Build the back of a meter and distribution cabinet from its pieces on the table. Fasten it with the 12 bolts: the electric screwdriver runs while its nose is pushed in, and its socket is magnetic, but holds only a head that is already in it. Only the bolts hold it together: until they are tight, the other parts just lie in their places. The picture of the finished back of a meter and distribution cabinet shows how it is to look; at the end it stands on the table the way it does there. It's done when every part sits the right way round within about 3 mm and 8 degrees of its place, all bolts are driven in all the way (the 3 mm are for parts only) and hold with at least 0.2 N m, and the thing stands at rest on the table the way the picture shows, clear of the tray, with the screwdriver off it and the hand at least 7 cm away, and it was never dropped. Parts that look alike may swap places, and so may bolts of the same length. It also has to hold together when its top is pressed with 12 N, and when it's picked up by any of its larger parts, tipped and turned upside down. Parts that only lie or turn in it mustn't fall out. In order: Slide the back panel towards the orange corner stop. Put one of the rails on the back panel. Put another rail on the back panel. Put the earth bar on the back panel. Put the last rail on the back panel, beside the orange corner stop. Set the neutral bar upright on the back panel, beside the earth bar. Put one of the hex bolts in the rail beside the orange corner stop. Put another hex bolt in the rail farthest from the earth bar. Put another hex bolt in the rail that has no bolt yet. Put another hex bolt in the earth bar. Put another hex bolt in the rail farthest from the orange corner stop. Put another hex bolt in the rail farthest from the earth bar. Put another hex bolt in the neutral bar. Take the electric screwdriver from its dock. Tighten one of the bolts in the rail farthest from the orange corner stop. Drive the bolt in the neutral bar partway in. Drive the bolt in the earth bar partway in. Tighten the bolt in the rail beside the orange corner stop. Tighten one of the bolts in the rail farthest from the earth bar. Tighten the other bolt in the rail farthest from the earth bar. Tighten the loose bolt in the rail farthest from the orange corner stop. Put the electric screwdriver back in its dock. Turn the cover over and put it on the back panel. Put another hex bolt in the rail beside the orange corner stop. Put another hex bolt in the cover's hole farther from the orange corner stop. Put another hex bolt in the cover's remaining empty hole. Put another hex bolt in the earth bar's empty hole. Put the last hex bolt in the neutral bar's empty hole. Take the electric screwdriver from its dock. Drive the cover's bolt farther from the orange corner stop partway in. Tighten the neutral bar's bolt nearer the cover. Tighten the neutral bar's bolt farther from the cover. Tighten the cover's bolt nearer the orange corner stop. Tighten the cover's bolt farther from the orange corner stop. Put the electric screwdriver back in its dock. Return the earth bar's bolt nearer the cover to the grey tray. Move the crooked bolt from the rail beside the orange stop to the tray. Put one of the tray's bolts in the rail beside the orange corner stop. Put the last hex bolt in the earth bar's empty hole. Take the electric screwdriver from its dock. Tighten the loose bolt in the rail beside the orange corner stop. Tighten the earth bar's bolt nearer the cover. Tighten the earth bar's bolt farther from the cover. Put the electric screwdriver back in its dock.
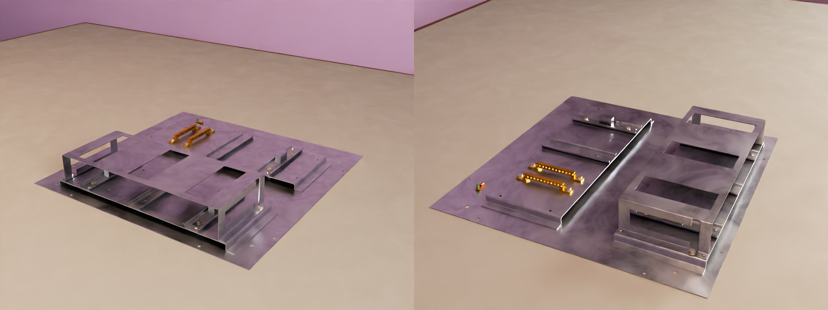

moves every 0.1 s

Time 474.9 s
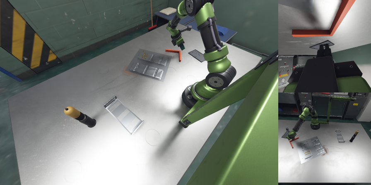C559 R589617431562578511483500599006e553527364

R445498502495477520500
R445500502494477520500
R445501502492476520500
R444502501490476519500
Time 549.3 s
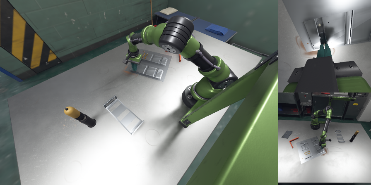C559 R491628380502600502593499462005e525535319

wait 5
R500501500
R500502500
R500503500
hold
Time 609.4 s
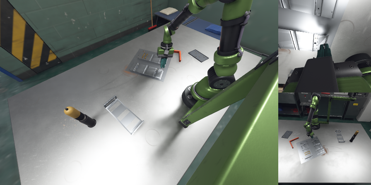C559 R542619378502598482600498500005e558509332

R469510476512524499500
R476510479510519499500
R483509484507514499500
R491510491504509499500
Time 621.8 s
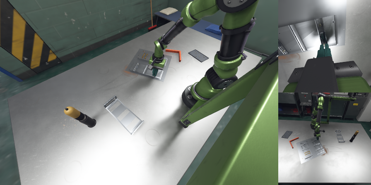C559 R528627366501600501593499462005e553510322

R500503499
R499503499
hold
R500500500
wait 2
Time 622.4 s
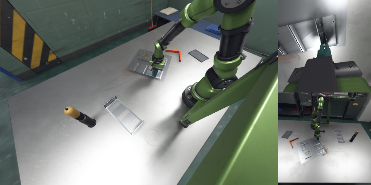C559 R527628366501600501593500462005e552511322

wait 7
R500501500
R500503500
R500503500
R500502500
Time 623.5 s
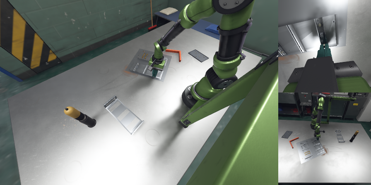C559 R527629366501600501593499462005e551511322

hold
R500501500
hold
hold
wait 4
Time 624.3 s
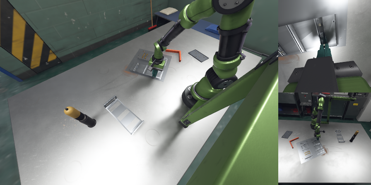C559 R527629366501600501593499462005e551511322

hold
hold
hold
hold
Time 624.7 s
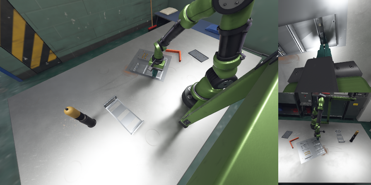C559 R527629366501600501593499462005e551511322

hold
R501501500
hold
hold
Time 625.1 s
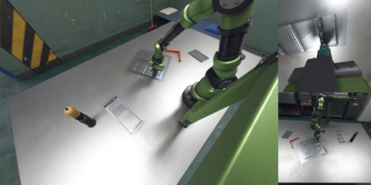C559 R527629366501600501593500462005e552511322

R500502500500500500500
hold
hold
R500502499
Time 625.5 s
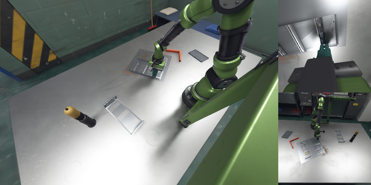C559 R527629366501600501593500462005e551511322

hold
R501502499
hold
R501502500
hold
R500501500
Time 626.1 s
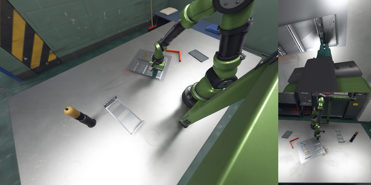C559 R527629366500600501593500462005e552511322

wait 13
R500500499
hold
hold
hold
hold
hold
hold
hold
R500500499499500500514
R500500499499500500511
hold
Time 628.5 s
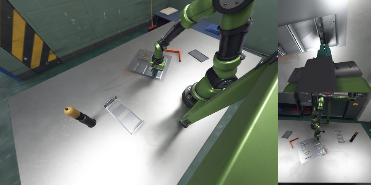C559 R527629366501600501593500462005e552511322

hold
hold
hold
hold
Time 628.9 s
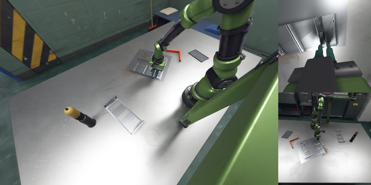C559 R527629365501600501593500462016e552511322

R500499501
R500498501
R500496500
R500495499500500500511
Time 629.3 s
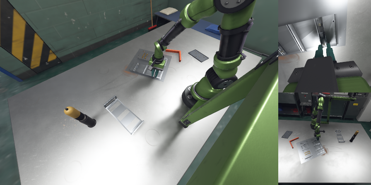C559 R527628365501600501593500462016e552511322

R500496499
R500497500
hold
hold
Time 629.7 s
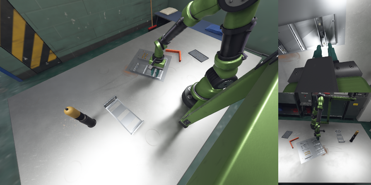C559 R527627365501600501593500462027e553510322

hold
hold
hold
hold
